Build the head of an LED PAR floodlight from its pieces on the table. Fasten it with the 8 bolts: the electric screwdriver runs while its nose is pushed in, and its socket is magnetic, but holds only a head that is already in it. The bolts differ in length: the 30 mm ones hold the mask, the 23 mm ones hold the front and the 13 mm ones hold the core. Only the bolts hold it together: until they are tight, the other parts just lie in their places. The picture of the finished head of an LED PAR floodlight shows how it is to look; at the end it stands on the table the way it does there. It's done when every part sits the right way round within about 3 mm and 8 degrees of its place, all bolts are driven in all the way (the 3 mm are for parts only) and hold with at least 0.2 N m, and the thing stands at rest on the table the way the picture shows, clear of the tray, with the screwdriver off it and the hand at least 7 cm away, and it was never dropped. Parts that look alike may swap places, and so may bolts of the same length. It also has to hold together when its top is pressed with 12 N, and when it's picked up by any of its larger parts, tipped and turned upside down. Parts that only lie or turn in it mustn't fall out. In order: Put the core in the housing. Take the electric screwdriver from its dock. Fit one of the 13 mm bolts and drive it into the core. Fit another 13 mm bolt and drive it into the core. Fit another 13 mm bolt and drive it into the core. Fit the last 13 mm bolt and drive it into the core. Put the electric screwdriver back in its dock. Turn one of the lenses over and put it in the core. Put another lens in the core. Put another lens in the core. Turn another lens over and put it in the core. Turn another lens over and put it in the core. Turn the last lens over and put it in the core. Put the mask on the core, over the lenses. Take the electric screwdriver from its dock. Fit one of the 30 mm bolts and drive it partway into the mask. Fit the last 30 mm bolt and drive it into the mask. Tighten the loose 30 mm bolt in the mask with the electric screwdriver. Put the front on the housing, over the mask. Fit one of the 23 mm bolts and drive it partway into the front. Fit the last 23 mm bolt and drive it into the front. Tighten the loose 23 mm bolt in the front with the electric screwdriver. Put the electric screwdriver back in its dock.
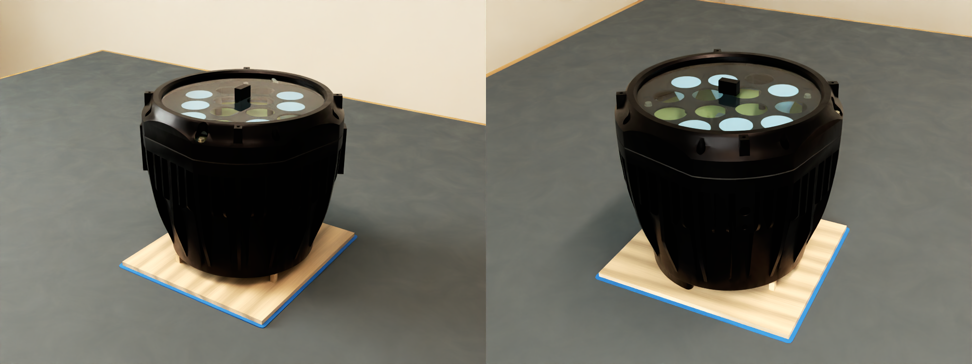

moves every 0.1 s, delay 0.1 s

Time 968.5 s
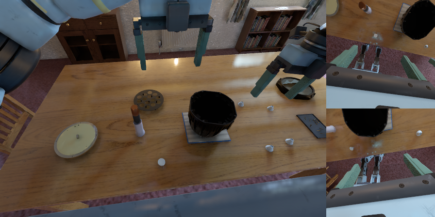C549 R577570323484599495598517512110e636535271 L504545321500600500599500513110e439524296

R499495501501499495500 Le500505502
R500488502503500496500e496478498
R501502499500501495500 Le500509504
R500490503503500496500e496482498
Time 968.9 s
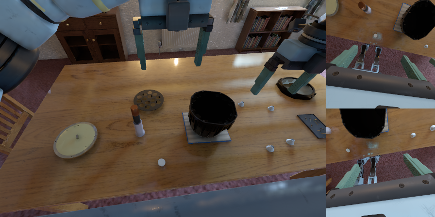C549 R576568323492600496599509513110e634530273 L504546321500600499599500513110e439524296

R502502500499500495500
R502490502502500497500e497485498
R502499500500501497500
hold
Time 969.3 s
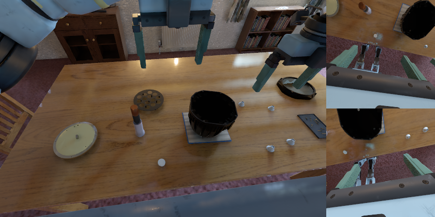C549 R577564324498600499599502513110e633524272 L504544320500600500599500513110e439522296

R501500500500500499500
hold
R500499500
hold
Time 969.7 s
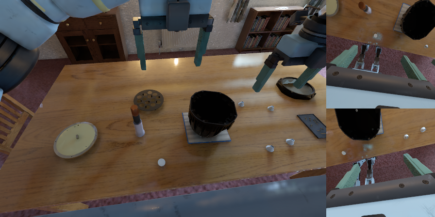C549 R577564324500600500599500513110e632523272 L504545320500600500599500513110e439523296

hold
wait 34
R500502500 L498501500500501500460
R500507500 L495505500500504500460e493501500
R500514500 L490510501500509500460e486500500
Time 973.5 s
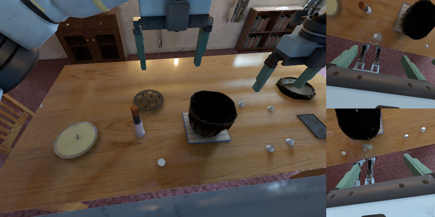C549 R577564324500600500599500513110e632523272 L504545320500600500599500512102e438523296

R500523501 L483516502500514500460e477498499
R500533501500500499500 L476522503500519500460e469498497
R500538501 L470524504500524500471e464495494
R500541500 L466528505500527500500e462499493
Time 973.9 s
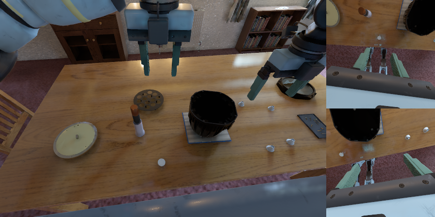C549 R577574324500600499599500513110e633526272 L497551321500600500600500492045e429522295

R501538499 L464533504499528500500
R500528500 L463531503499529500500e463520494
R500522500 L461533505500529500500
R500514500 L460532507500529500500
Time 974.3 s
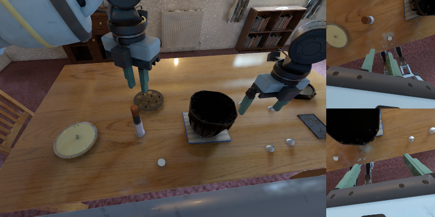C549 R577590324501600499599500513110e634531273 L481565323500600500587500451030e412527292

R500507499 L462534505500529500500
L463533503500529500500
L463532503500529501500
L462531505500529501500e473515485
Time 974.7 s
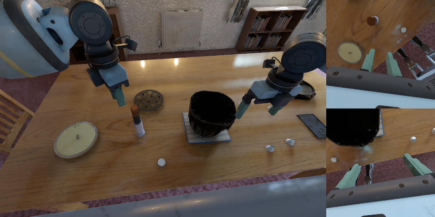C549 R577594324501600500599500513110e634533273 L464580325500600500558500418030e397538288

L462531505500529500500
L463530505500530500500
L463530506500530500500
L464532506500529500500
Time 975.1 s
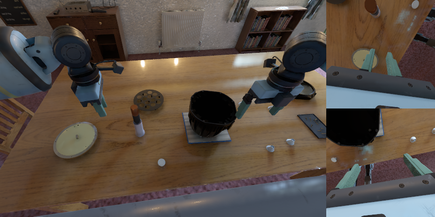C549 R577593324500600500599500513110e634533273 L447593327500600500517500401030e386545281

L464533504500529500500
L463533503501529500500
L462533503501529500500
L462533504500529501500
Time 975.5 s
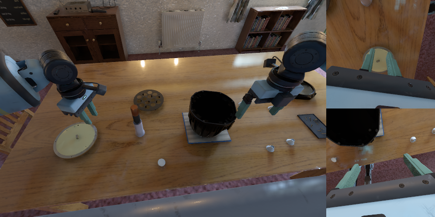C549 R577593324500600500599500513110e634532273 L431608329500600500473500404030e378552273

L463532505500530501500
L463531506500529500500
L463530505500529500500
L466528505501527500500
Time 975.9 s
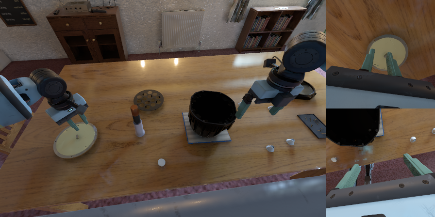C549 R577593324500600500599500513110e634532273 L414622331500600500434500425030e373557267

L470524504501523500500
L477519504500518500500
L485514503500513500500
L492509501501508500500
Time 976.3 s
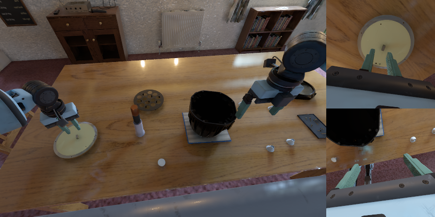C549 R577593324500600500599500513110e634533273 L401633333500600500412500452030e372561264

L496504500
L499501500500501500500
L500500500
hold
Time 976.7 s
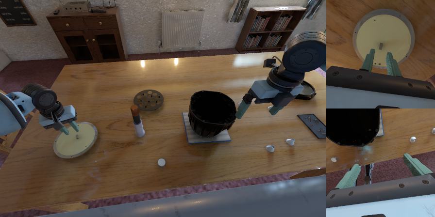C549 R577593324500600500599500513110e634532273 L399635333500600501409500459030e372562263

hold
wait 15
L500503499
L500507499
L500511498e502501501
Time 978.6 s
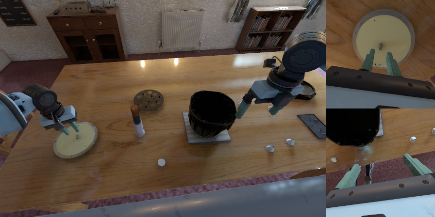C549 R577593324500600500599500513110e634532273 L399636333500600500409500459030e372562263

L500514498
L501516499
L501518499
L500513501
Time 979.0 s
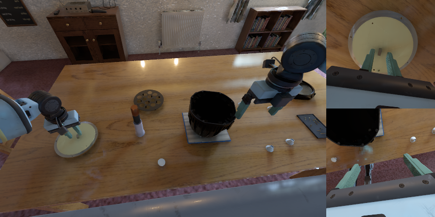C549 R577594324501600500599500513110e634533273 L399643333500600500409500459030e373564264

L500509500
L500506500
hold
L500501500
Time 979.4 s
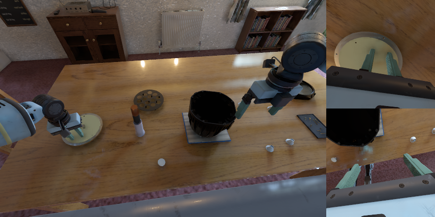C549 R577594324500600500599500513110e634533273 L399647333500600500409500459030e374566265

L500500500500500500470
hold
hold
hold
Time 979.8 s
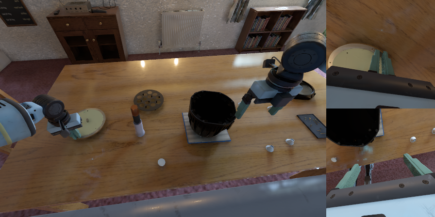C549 R577594324500600500599500513110e634533273 L399647333500600500409500459000e374566265

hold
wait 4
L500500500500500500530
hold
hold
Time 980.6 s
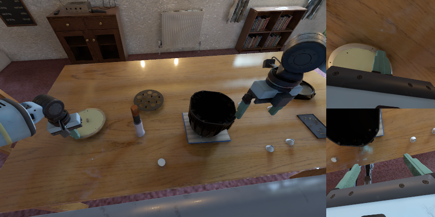C549 R577594324500600500599500513110e634533273 L399647333500600500409500459005e374566265

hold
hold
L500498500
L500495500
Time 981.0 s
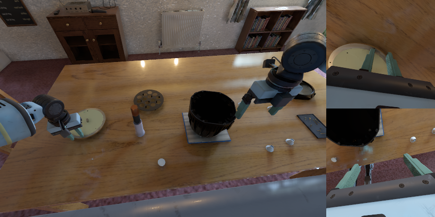C549 R577594324500600500599500513110e634533273 L399647333500600500409500459030e374566265

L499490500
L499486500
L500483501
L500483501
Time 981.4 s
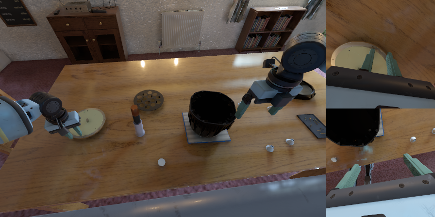C549 R577594324500600500599500513110e634533273 L399643333500600501409500459030e373564264

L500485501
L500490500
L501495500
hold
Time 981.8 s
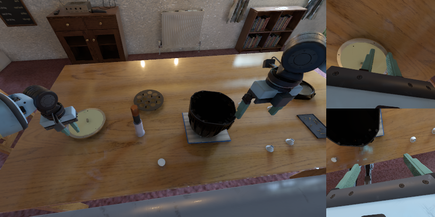C549 R577594324500600500599500513110e634533273 L399637333500600501409500459030e372562263

hold
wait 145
L500500501
L501500505
L502499510
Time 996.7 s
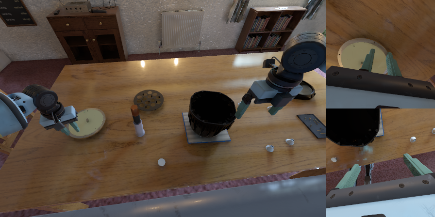C549 R577594324500600500599500513110e634533273 L399636333500600500409500459030e372562264

L503499517
R500500500 L502500523
L503501530e521500524
R499500499 L504501534
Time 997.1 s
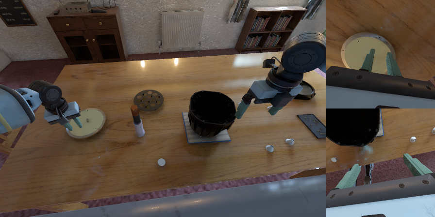C549 R577594324501600500599500513110e634533273 L400636340500600500409500459030e377563269

L504500532
L503499526
L502499518
L501499511
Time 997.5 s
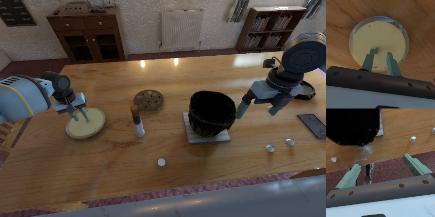C549 R577593324501600500599500513110e634532273 L402636354500600500409500459030e388563280

L500499505
hold
hold
hold
hold
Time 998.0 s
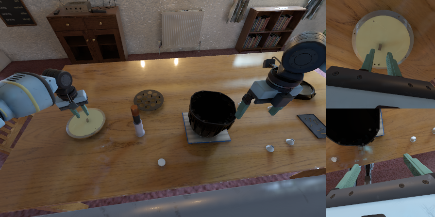C549 R577593324500600500599500513110e634533273 L402636357500600500409500459030e391564282

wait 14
L501502500
L501505499
L501509499
L501512500
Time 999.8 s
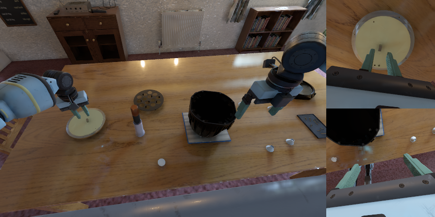C549 R577593324500600500599500513110e634533273 L402637356500600501409500459030e391564282

L501515501
L501517501
L501515501
L500511500
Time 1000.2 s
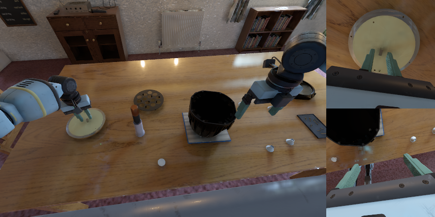C549 R577593324500600500599500513110e634533273 L403644357500600500409500459030e394567283

L499507499
L500505499
L500503500
hold
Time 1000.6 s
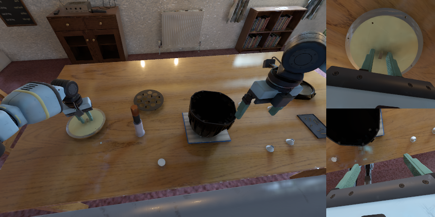C549 R577593324500600500599500513110e634533273 L403647356500600500409500459030e395569283

hold
L500500500500500500470
hold
hold
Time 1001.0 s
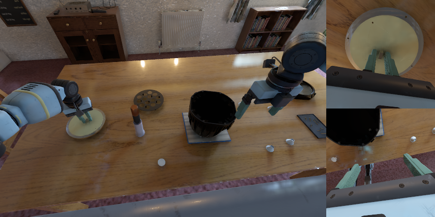C549 R577593324500600500599500513110e634533273 L403647357500600501409500459014e395569283

hold
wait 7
L500497500
L500493499
L500485500
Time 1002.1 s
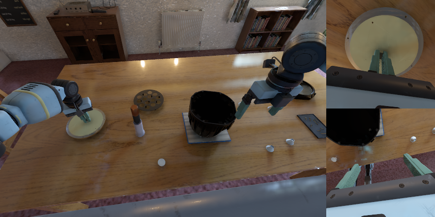C549 R577593324500600500599500513110e634533273 L403647356500600500409500459008e395569283

L501479501
L501474500
L501475499e493485499
R500500500 L500480500
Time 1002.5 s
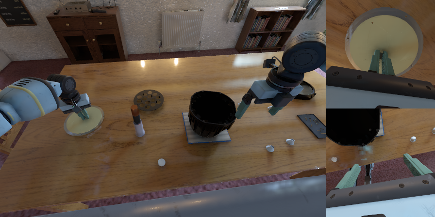C549 R577593324500600500599500513110e634532273 L403640356500600500409500459008e392566282

L501486500
L501493499
hold
L500497500500500501500
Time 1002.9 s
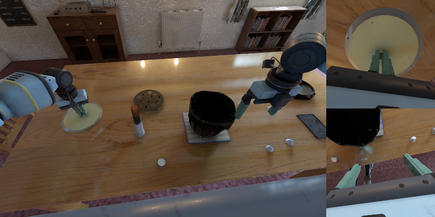C549 R577594324501600500599500513110e634532273 L403634356500600501409501459008e391563282

L500498500
hold
B501498500
B502494500
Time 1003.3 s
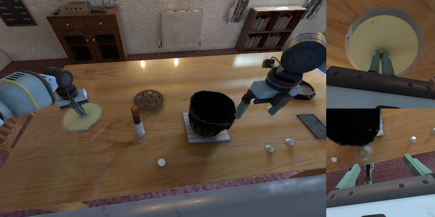C549 R577594324501600500599500513110e634532273 L403634356500600501409500459008e391563282

B503490500
B504486500
B505481500
B506477500
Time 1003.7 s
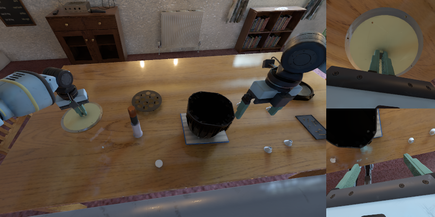C549 R577594324501600500599499513110e634532273 L403634356500600501409500459008e391563282

B508475500
B509472500
B509469501
B510466501
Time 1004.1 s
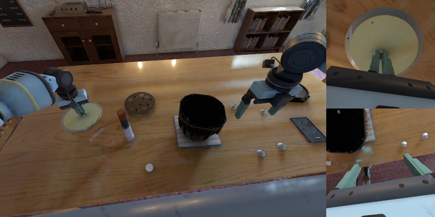C549 R577594324501600500599499513110e634532273 L403634356500600501409500459008e391563282

B510465500
B510464500
B511463500
B511463500
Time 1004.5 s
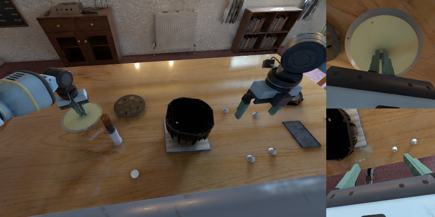C549 R577594324500600500599500513110e634532273 L403634356500600501409500459008e391563282

B511463500
B511464501
B510465501
B509467500
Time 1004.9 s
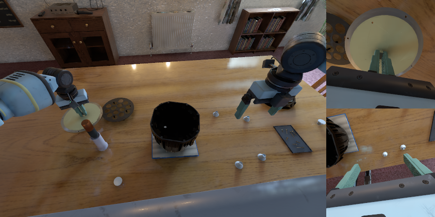C549 R577594324500600500599500513110e634532273 L403634356500600501409500459008e391563282

B509470500
B509473500
B507476500
B506479500
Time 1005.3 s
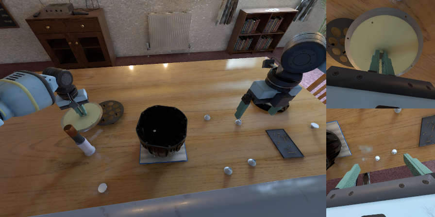C549 R577594324500600500599500513110e634533273 L403634356500600501409500459008e391563282

B505482500
B504486500
B503491500
B502496500
